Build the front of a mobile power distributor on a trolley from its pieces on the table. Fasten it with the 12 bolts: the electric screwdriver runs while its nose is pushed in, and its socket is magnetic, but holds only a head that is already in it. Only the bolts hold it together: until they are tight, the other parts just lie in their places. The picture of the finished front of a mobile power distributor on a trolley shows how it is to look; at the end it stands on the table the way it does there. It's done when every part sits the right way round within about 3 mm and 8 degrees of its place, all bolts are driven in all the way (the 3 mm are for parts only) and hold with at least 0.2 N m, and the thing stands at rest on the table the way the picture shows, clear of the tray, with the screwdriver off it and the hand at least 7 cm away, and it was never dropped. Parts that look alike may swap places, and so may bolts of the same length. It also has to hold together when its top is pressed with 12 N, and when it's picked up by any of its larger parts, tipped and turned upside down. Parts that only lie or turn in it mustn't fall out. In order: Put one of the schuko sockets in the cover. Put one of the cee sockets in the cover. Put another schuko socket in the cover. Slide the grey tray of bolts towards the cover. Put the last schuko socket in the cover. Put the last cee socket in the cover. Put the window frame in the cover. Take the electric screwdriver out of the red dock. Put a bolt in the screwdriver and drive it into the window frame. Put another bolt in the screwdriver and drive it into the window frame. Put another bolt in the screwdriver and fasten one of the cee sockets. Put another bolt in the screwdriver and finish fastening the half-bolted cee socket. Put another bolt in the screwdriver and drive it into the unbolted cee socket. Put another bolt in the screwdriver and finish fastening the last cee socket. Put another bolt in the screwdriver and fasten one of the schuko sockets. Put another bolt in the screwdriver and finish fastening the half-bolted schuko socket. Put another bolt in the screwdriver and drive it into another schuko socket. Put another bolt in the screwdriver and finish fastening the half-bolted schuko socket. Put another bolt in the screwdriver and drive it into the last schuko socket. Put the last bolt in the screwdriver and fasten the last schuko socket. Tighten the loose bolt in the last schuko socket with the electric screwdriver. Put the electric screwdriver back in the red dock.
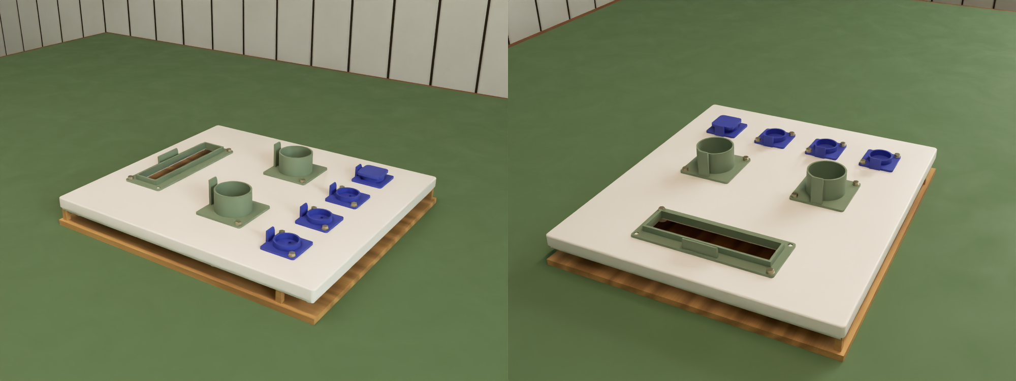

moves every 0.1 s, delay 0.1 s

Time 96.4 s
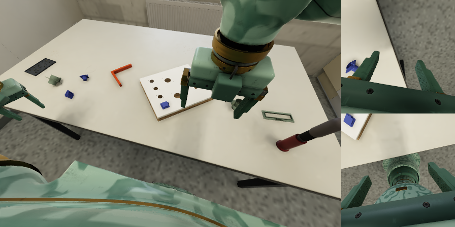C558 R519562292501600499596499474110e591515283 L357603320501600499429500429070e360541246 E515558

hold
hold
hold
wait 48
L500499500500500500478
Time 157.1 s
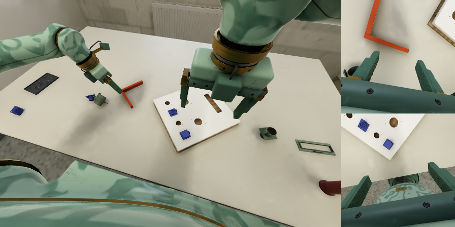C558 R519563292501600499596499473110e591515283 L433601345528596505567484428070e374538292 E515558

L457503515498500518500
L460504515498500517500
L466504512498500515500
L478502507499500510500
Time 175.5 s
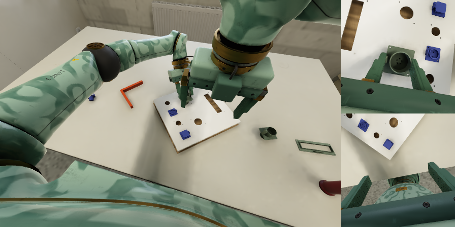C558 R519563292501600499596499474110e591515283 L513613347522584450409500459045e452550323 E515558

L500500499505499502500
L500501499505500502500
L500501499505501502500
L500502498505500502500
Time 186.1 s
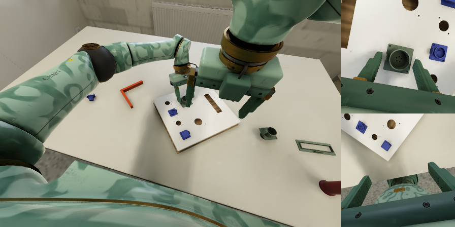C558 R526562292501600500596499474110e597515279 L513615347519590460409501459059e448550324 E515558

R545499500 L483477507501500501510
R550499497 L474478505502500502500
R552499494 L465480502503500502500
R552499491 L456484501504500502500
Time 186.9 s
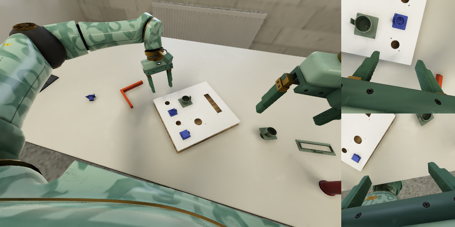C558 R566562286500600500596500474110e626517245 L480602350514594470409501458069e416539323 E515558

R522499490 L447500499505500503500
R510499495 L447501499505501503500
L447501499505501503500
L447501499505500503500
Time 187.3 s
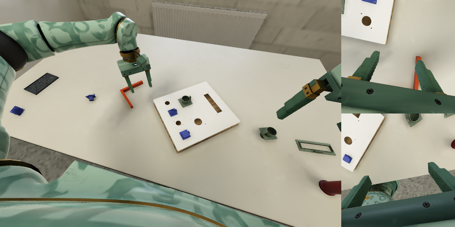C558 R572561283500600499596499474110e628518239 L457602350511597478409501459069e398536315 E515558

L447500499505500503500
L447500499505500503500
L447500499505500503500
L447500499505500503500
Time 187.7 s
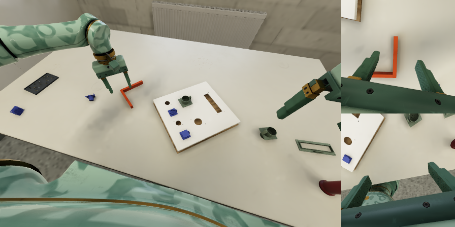C558 R572561283501600499596499474110e628518239 L435601350507599486409501459069e383535303 E515558

L447501499505500503500
L447502499505500503500
L449502499505500503500
L452503499505500503500
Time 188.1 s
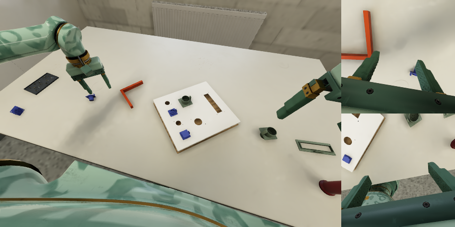C558 R572561283501600499596499473110e628518239 L412602350504600493409501459069e373535291 E515558

L457503499504500502500
L465502499503500502500
L477501499502500502500
L489500500501500501500
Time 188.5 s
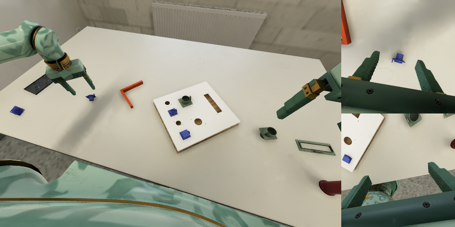C558 R572561283501600499596499473110e628518239 L397603349501600498409500459069e368535283 E515558

hold
hold
hold
hold
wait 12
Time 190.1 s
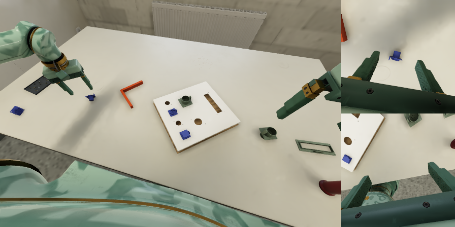C558 R572561283501600499596499473110e628518239 L396603350501600498409500459069e368535282 E515558

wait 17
B500501498
B498507490
B496516477
L499500499 B494526463
B492534452
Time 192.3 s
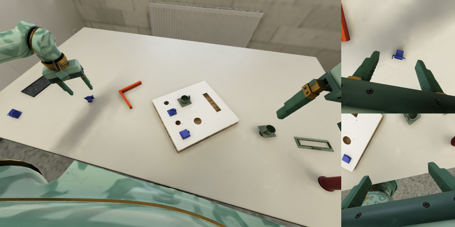C558 R572561283501600499596499473110e626518237 L396603350501600498409500459069e367535284 E515558

B491540444
B490544438
B490545435
B490545435
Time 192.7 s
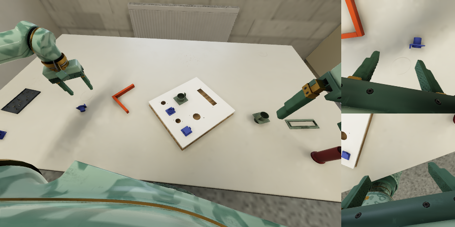C558 R572561283501600499596499473110e626518236 L396603349501600498409500459069e367535285 E515558

B491543439
R500500500 B492538446
B493531456
B494522469
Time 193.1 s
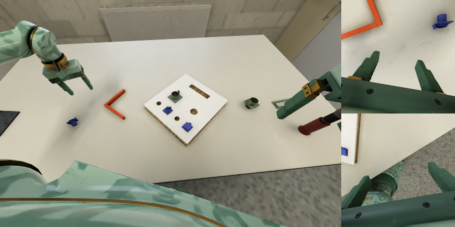C558 R572561283501600499596499473110e627518237 L396603349501600498409500459069e368535284 E515558

B497513482
hold
hold
hold
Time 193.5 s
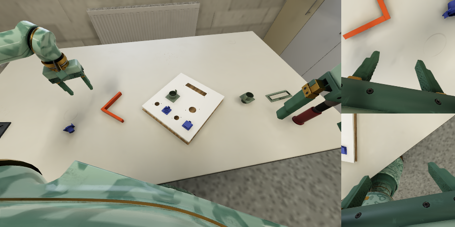C558 R572561283501600499596499473110e628518239 L396603349501600498409500459069e368535282 E515558

hold
hold
hold
hold
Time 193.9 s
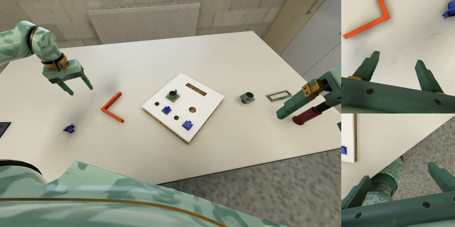C558 R572561283501600499596499473110e628518239 L396603349501600498409500459069e368535282 E515558

hold
hold
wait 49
L500500499500499500478
L499500497499492499500
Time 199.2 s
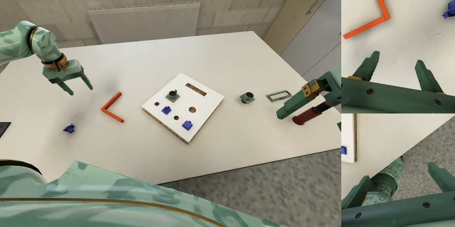C558 R572561283501600499596499473110e628518239 L396603349501600498409500458065e368535282 E515558

L497501494497482498500
L495502492495472497500
L494503490493466497500
L494504488491461497500
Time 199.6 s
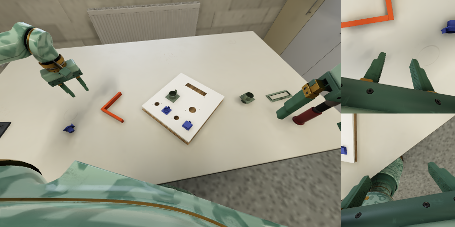C558 R572561283501600499596499473110e628518239 L393604345506600493431499428047e367535281 E515558

L493504487490458497500
L492503486489457498500
L492503486488457500500
L493504487487458501500
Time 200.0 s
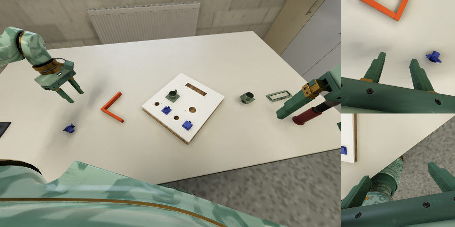C558 R572561283501600499596499473110e628518239 L390606336517597484488486402047e366536279 E515558

L493504487486458502500
L493503487485458503500
L493503487484459504500
L493503487483460505500
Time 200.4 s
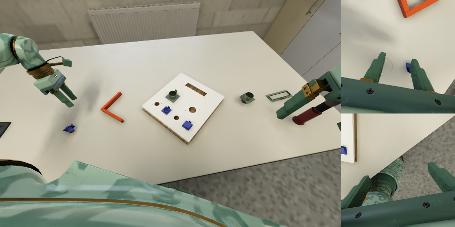C558 R572561283501600499596499473110e628518239 L389607329526594476548466419047e366536277 E515558

L492503487481460506500
L492503487480461507500
L493503487480462508500
L493503488479462509500
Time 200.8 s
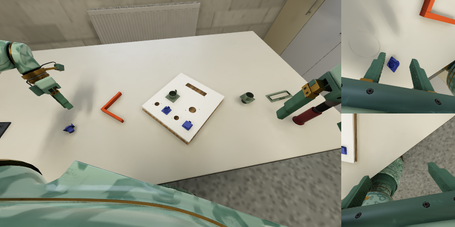C558 R572561283501600499596499473110e628518239 L388607322534588467586457472047e366537277 E515558

L492502488478463510500
L492502488477464511500
L493503487476465511500
L493505488477467511500
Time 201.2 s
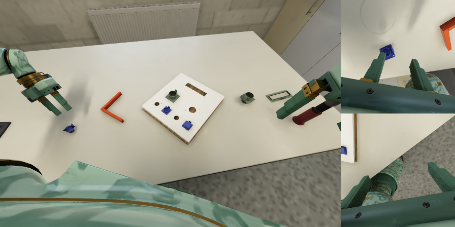C558 R572561283501600499596499473110e628518239 L387607318541581458590472535047e366538278 E515558

L494507490478471511500
L495510492482478509500
L496512494488485507500e504502508
L498513496493492504500
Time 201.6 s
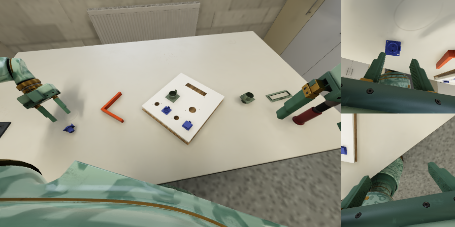C558 R572562283501600499596499473110e628518239 L386612316546575452573498568047e368540281 E515558

L499513498497496502500
L499509498
L499503500
hold
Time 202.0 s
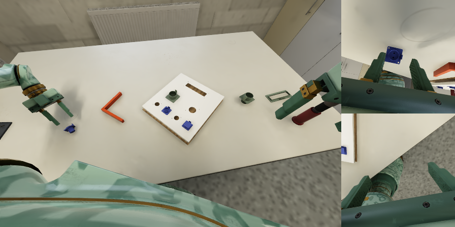C558 R572562283501600499596499473110e628518239 L385616316547574452571501571047e369542283 E515558

hold
hold
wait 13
L501500498
L502503496
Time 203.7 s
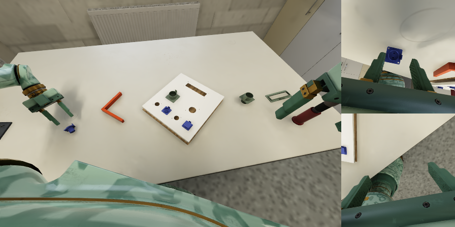C558 R572562283501600499596499473110e628518239 L385616316547574452571501571047e369542283 E515558

L502505494
L503507492
L505508491
L505508493
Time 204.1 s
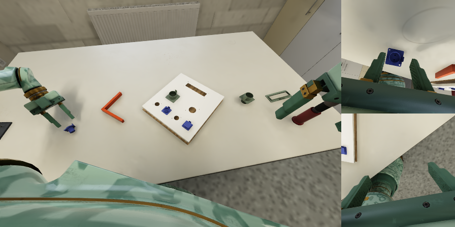C558 R572562283501600499596499473110e628518239 L387619314547574452571501571047e368542282 E515558

L505507495
L504505496
L502503497
hold
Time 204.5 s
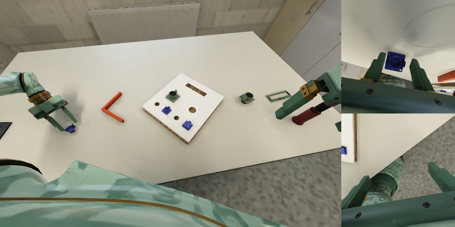C558 R572562283501600499596499473110e628518239 L389622312547574452571501571047e368542281 E515558

hold
L500500500501500500480
hold
L500500499500500500500
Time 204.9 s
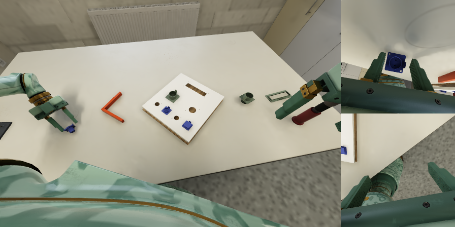C558 R572562283501600499596499473110e628518239 L389622312547575453571500571032e368542281 E515558

hold
hold
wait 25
L501495501
L502487502
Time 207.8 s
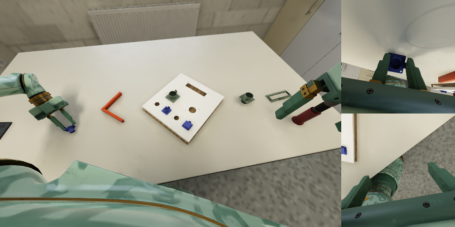C558 R572562283501600499596499473110e628518239 L389622311547574452571501571031e368542281 E515558

L505479505502500502500
L510472508503500504500
L517468514504500505500
L524467520506500506500
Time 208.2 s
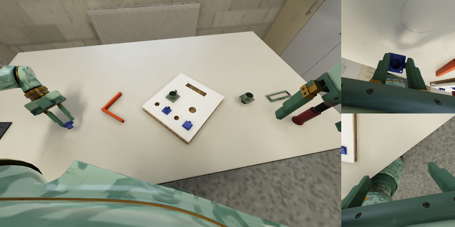C558 R572562283501600499596499473110e628518239 L392612315543578455571501571031e366538277 E515558

L532472523507499508500
L539479524508499509500
L544486523509499509500
L546493522509500509500
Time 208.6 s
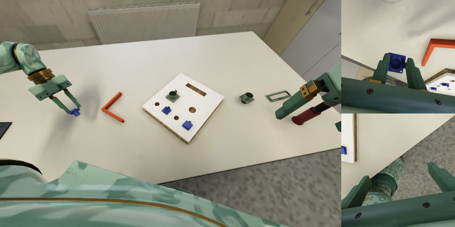C558 R572562283501600499596499473110e628518239 L407602324533588465570502571031e367537279 E515558

L548498519509499509500
L550500516509499509500e514500526
L552501512508499509500
L552500509508499509500
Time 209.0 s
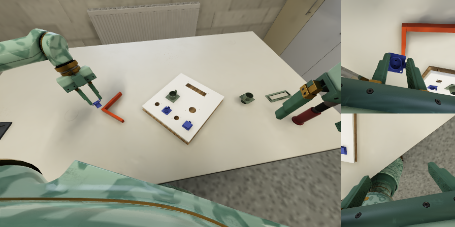C558 R572563283501600499596499473110e628518239 L428602332520595477569503572031e373538290 E515558

L552501505508499508500
L553500502509499508500e526500533
L553500498509500509500
L552500495509500509500
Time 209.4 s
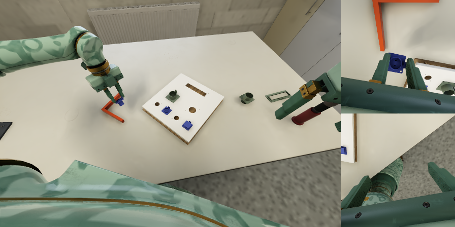C558 R572562283501600499596499474110e628518239 L451603334508599490568503573031e384537304 E515558

L551499491509499509500
L549499487509499509500
L548499485509499509500
L548500483510499510500
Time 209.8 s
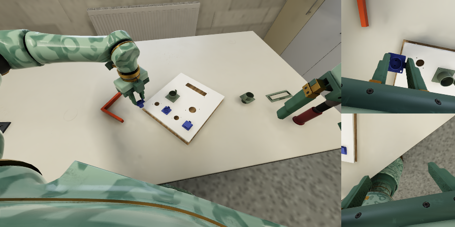C558 R572561283501600499596499473110e628518239 L473603329494600503567502574031e405537318 E515558

L548500482511499511500
L548499483511499511500
L547500488511500510500
L543503493510500510500
